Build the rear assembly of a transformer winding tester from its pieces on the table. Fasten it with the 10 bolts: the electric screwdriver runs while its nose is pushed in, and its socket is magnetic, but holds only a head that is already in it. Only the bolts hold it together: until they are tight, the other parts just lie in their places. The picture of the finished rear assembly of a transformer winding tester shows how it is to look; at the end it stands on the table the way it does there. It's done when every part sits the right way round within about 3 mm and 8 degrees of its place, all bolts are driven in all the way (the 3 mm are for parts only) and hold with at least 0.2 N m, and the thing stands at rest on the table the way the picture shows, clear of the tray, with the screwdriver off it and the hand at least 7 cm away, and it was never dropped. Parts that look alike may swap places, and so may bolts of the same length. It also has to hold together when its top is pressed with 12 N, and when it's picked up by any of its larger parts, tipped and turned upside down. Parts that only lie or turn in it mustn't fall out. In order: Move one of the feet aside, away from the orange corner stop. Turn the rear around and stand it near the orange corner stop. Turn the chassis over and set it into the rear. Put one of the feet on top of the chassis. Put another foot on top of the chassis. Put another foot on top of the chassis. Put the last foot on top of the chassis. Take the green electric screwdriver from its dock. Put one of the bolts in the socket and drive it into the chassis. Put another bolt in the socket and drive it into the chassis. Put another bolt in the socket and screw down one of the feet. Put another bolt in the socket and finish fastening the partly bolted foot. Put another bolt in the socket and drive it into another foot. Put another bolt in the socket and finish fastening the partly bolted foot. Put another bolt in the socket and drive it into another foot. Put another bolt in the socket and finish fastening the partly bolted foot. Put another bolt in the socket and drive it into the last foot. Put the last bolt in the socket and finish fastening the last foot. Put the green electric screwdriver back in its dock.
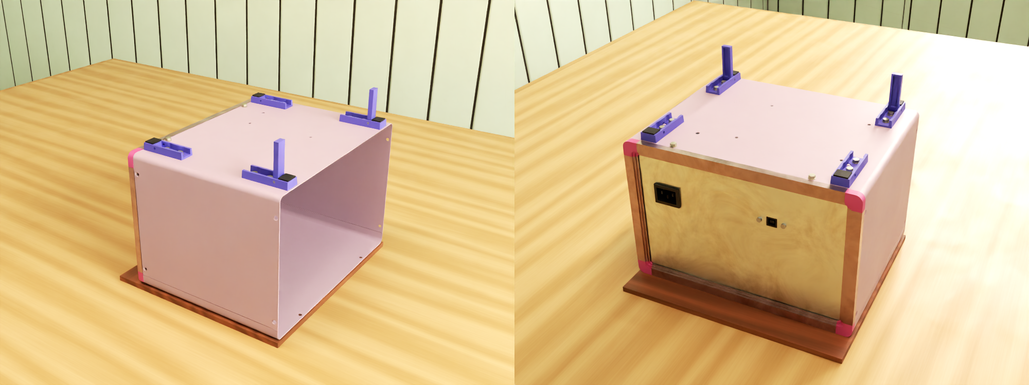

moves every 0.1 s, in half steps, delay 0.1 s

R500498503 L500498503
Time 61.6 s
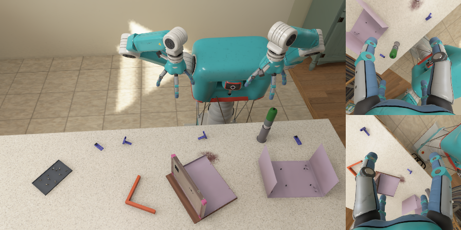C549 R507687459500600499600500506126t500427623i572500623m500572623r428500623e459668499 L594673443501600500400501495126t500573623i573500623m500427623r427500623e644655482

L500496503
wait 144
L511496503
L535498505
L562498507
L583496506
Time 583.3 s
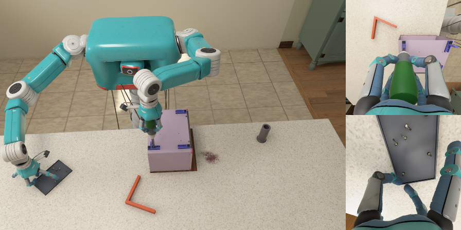C549 R356761389499600500495500400009t500489611i596500609m500511611r404500608e340702459 L485690405499600499427500568028t500523622i521500623m500481622r479500622e537655451

L500492500i461494470m498537472r538494472
L500486503i461494470m498537471r538494472
L501478504i461494470m498538471r539494471e496482507
L501462504i461494469m498537470r539494470e494468511
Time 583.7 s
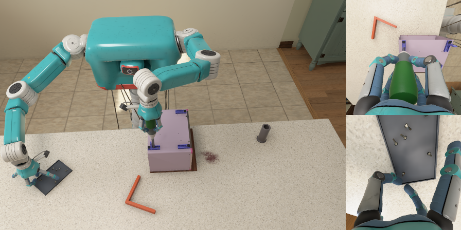C549 R356761388499600501495501400009t500489611i596500609m500511611r404500608e340702459 L485690404499600499427500568028t500523622i521500623m500481622r479500622e537656451

L503450506i461494470m498537471r539494471
L506456506i461494470m498537471r539494471e493472510
L507472502i461494469m498537470r539494471
L503482500i461494470m498538470r539494471
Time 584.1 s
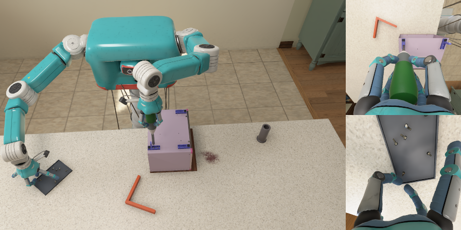C549 R356761389499600500495500400009t500489611i596500609m500511611r404500608e340702459 L486682405499600499427500568028t500523622i521500623m500481622r479500622e535650453

Li461494470m498537471r539494471
Li461494470m498537471r539494471
Li461494470m498537471r539494471
Li461494470m498537471r539494471
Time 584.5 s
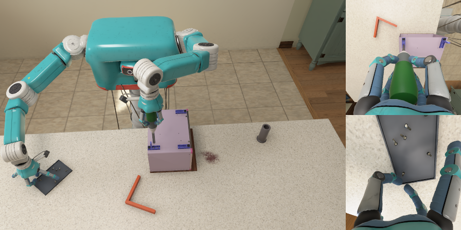C549 R356761388499600501495501400009t500489611i596500609m500511611r404500608e340702459 L486680405499600499427500568028t500523622i521500623m500481622r479500622e535649454

Li461494469m498537470r539494470
Li461494469m498537470r539494470
Li461494469m498537470r539494471
Li461494469m498537470r539494471
Li461494470m498537471r539494471
Li461494470m498537471r539494471
Li461494470m498537471r539494471
Li460494469m498537470r539494470
Li460494469m498537470r539494470
Li461494469m498537470r539494471
Li461494469m498537470r539494471
Li461494469m498537470r539494471
Li461494470m498537471r539494471
Li461494470m498537471r539494471
Li460494470m499537471r539494471
Li460494469m499537470r539494470
Li460494469m499537470r539494470
Li460494469m499537470r539494471
Li460494469m499537470r539494471
Li460494469m499537470r539494471
Li460494470m499537471r539494471
Li460494470m499537471r539494471
Li460494469m499537470r539494471
Li460494469m499537470r539494471
Li460494470m499537471r539494471
Li460494470m499537471r539494471
Li460494469m499537470r539494471
Li460494469m499538470r539494471
Li460494469m499537470r539494471
Li460494470m499537471r539494471
Li460494470m499537471r539494471
Li460494469m499537470r539494471
Li460494469m499538470r539494471
Li460494469m499537470r539494471
Li460494470m499537471r539494471
Li460494470m499537471r539494471
Li460494469m499537470r539494471
Li460494469m499538470r539494471
Li460494469m499537470r539494471
Li460494470m499537471r539494471
Li460494470m499537471r539494471
Li460494469m499537470r539494471
Li460494469m499538470r539494471
Li460494469m499537470r539494471
Li460494469m499537471r539494471
Li460494469m499537471r539494471
Li460494469m499537470r539494471
Li460494469m499537470r539494471
Li460494469m499537470r539494471
Li460494469m499537470r539494471
Li460494469m499537470r539494471
Li460494469m499537470r539494471
Li460494469m499537470r539494471
Li460494469m499537470r539494471
Li460494469m499537470r539494471
Li460494469m499537470r539494471
Li460494469m499537470r539494471
Li460494469m499537470r539494471
Li460494469m499537470r539494471
Li460494469m499537470r539494471
Li460494469m499537470r539494471
Li460494469m499537470r539494471
Li460494469m499537471r539494471
R500498503 Li460494469m499537471r539494471
R501506504500504500500 Li460494469m499537470r539494471
R500514506500506500500 Li460494469m499537470r539494471
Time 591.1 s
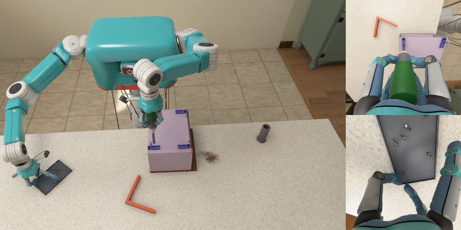C549 R356761389499600501494501400009t500489611i596500609m500511611r404500608e340702459 L486680405499600499427500568028t500523622i521500623m500481622r479500622e535649454

R500518506500508500500 Li460494469m499537470r539494471
R500518506 Li460494469m499537471r539494471
R500516503497504500500 Li460494469m499537471r539494471
R501514501 Li460494469m499537470r539494471
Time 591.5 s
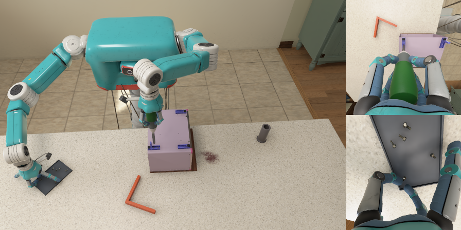C549 R356765389499600501490501401009t500489611i596500609m500511611r404500608e340704460 L486680405499600499427500568028t500523622i521500623m500481622r479500622e535649454

R501510501 Li460494469m499537470r539494471
R499506501 Li460494469m499537470r539494471
Li460494469m499537471r539494471
R500498503 Li460494469m499537471r539494471
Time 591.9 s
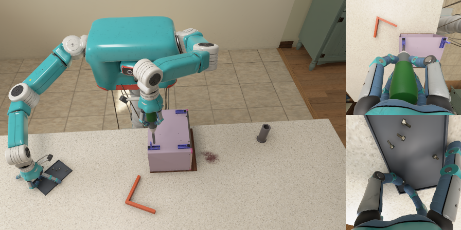C549 R356768389499600500489500401009t500489611i596500609m500511611r404500608e341705460 L486680405499600499427500568028t500523622i521500623m500481622r479500622e535649454

Li460494469m499537470r539494471
Li460494469m499537470r539494471
Li460494469m499537470r539494471
Li460494469m499537471r539494471
R499500501 Li460494469m499537471r539494471
R499504501t500503500m500498500 Li460494469m499537470r539494471
R500508503t500505500m500496500 Li460494469m499537470r539494471
R500510503 Li460494469m499537470r539494471
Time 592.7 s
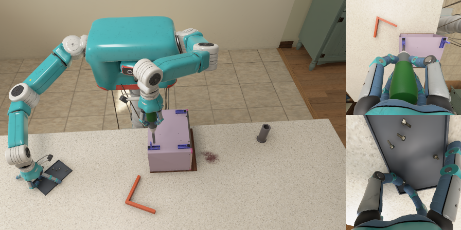C549 R356768389499600500489499401008t500489611i596500609m500511611r404500608e341706460 L486680405499600499427500568028t500523622i521500623m500481622r479500622e535649454

Rt500504500m500496500 Li460494469m499537471r539494471
R499510504503500500500t500504501m500496501 Li460494469m499537471r539494471
Rm500499501 Li460494469m499537470r539494471
R499510504t500501499m500498498 Li460494469m499537470r539494471
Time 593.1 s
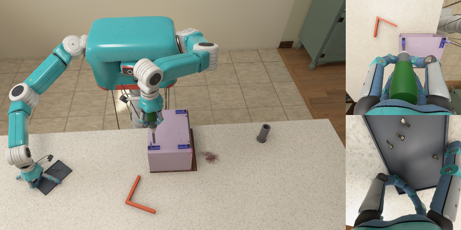C549 R356769389499600499489499401000t500495610i596500609m500507610r404500608e341706460 L486680405499600499427500568028t500523622i521500623m500481622r479500622e535649454

Rt500501498i497500503m500496497r503500502 Li460494469m499537470r539494471
Ri496500504m500496497r504500503 Li460494469m499537471r539494471
Ri495500504r505500504 Li460494469m499537471r539494471
Rt500503498i495500504m500496497r505500504 Li460494469m499537470r539494471
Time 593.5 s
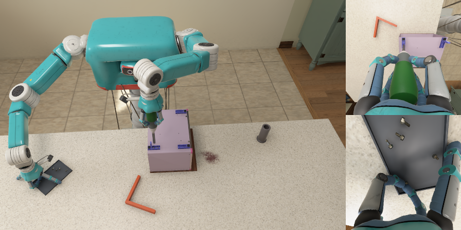C549 R356769389499600499489499401000t500495610i595500610m500506610r406500610e341706460 L486681405499600499427500568028t500523622i521500623m500481622r479500622e535649454

Ri495500504m500495497r505500504e508524503 Li460494469m499537470r539494471
Rt500504497i495500504m500494496r505500504 Li460494469m499537470r539494471
Rm500493495r506500504 Li460494469m499537471r539494471
Rt500505497 Li460494469m499537471r539494471
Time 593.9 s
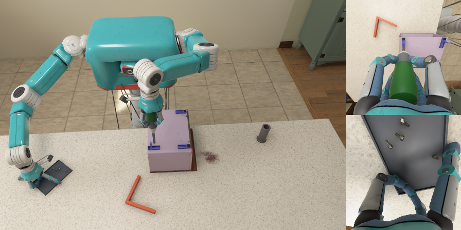C549 R356769389499600499489499401000t500495610i594500611m500506610r410500613e342708460 L486681405499600499427500568028t500523622i521500623m500481622r479500622e535649454

Li460494469m499537470r539494471
Li460494469m499537470r539494471
Rr506500504 Li460494469m499537471r539494471
Li460494469m499537471r539494471
Li460494469m499537470r539494471
Li460494469m499537470r539494471
Li460494469m499537471r539494471
Li460494469m499537471r539494471
Li460494469m499537471r539494471
Li460494469m499537470r539494471
Li460494469m499537470r539494471
Li460494469m499537471r539494471
R499508504 Li460494469m499537471r539494471
R499490504503498494500 Li460494469m499537471r539494471
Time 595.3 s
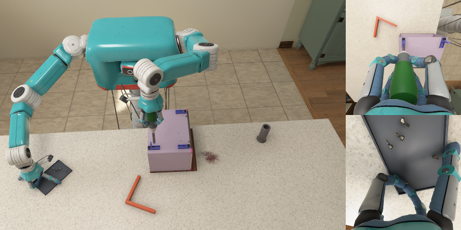C549 R356769389499600499489499401000t500495610i594500610m500506610r411500614e342708460 L486680405499600499427500568028t500523622i521500623m500481622r479500622e535649454

R501466504503498489500 Li460494469m499537470r539494471
R518438507502496479500i495500504r506500504 Li460494469m499537470r539494471
R542424515501494469500i495500504r506500503 Li460494469m499537471r539494471
R561428519501494466500i494500504m500492494r506500503 Li460495469m499537471r539494471
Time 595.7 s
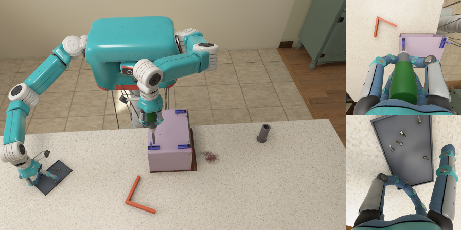C549 R359760390510599501491502400000t500496610i589500614m500507610r416500618e340706461 L486680405499600499427500568028t500523622i521500623m500481622r479500622e535649454

R572440520502494468500r506500503 L500494503i460495469m499537471r539494471
R580452523501494469500r505500503 L494474508497502508500i460495469m499537470r539494471
R586464528501494469500i496500502 L487452515494504517500i460495469m499537470r539494471
R587472530500496472500i496500502 L473468532487508527500i460495469m499537470r539494471
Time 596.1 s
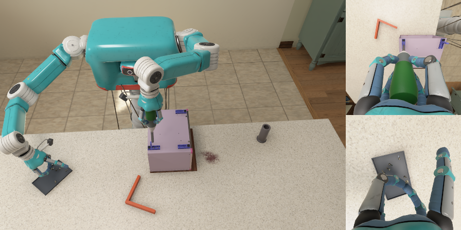C549 R376749394533594502496504400000t500496610i584500618m500507610r423500621e338706462 L485678405495600498427498569028t500523622i521500623m500481622r479500622e535648454

R590478527500496475500i496500502 L458506549482512536500i460495469m499537471r539494471
R594484523500496475500i496500502e511522500 L457546553484512535500i460495469m499537470r539494471e581538506
R597484523499496473500i496500502 L455570549485510531500i460495469m499538470r539494471
R593486527499496473500i496500502 L451582544487510527500i460495469m499538470r539494471
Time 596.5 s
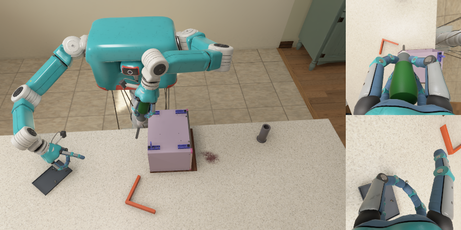C549 R396744399551586504500504400000t500496610i579500620m500507610r424500622e339711463 L476682414472595488434490575028t500523622i521500623m500481622r479500622e548651456

R590490527499496473500r500500499 L453586537488510525500i460495469m499537471r539494471
R584492524498496472500i498500501 L456586526487508527500i460495469m499537471r539494471
R579492521499496470500 L457584519485508528500i460495469m499538470r539494471
R569492519499496473500 L457564508484508527500i460495469m499538470r539494471
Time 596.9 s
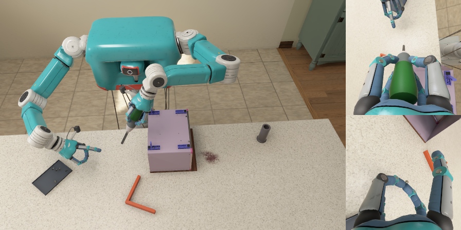C549 R416742405567574505504503400000t500496610i576500622m500507610r425500622e343718464 L466701420453586481442486580028t500523622i521500623m500481622r479500622e557664455

R559492518498498475500 L458540494485508525500i460495469m499538470r539494471
R544492513498498477500 L462516484488506517500i460495469m499537471r539494471
R528492509499498482500r500500501 L471502481i460495469m499537471r539494471e479506490
R514492506499498487500 L480494488i460495469m499537470r539494471
